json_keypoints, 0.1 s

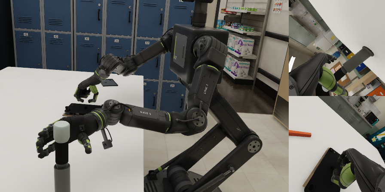R 532 25 50, 1 0 -100, 97 -26 1, 8, tips 18 30 106, 18 64 108, 6 44 74, -10 40 66, -21 39 60. L 594 611 135, 17 98 -4, -98 17 11, 96, tips 15 13 123, 21 -105 124, 4 -106 125, -13 -107 122, -28 -105 102. Base. Camera 553 1269 507, -22 -92 -31, -98 21 7
{"right": {"points": [531.2, 24.9, 169.5, 518.3, 28.4, 49.4, 545.7, 21.0, 49.6], "thumb": [17.7, 30.5, 106.3], "index": [17.6, 64.1, 107.9], "middle": [6.3, 43.5, 74.0], "ring": [-9.6, 40.0, 66.2], "little": [-21.2, 39.2, 59.5]}, "left": {"points": [573.8, 493.0, 139.9, 537.4, 621.2, 141.1, 650.9, 601.1, 128.3], "thumb": [14.8, 12.6, 122.6], "index": [21.1, -105.4, 124.3], "middle": [4.4, -105.9, 125.0], "ring": [-12.6, -106.6, 121.6], "little": [-27.7, -104.8, 101.8]}, "base": [0.0, 0.0, 0.000]}

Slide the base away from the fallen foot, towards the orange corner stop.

{"right": {"points": [533.3, 23.9, 152.6, 519.2, 27.7, 32.6, 546.7, 20.2, 32.5], "thumb": [17.7, 30.4, 106.3], "index": [17.4, 63.3, 107.4], "middle": [6.2, 44.0, 74.4], "little": [-20.8, 39.3, 58.8]}, "left": {"points": [573.8, 492.8, 139.8, 537.4, 621.0, 141.4, 650.9, 600.9, 128.4], "thumb": [14.7, 13.0, 122.6], "index": [21.1, -105.7, 124.0], "middle": [4.4, -105.3, 124.8], "ring": [-12.6, -106.5, 121.8], "little": [-27.6, -104.9, 101.7]}}
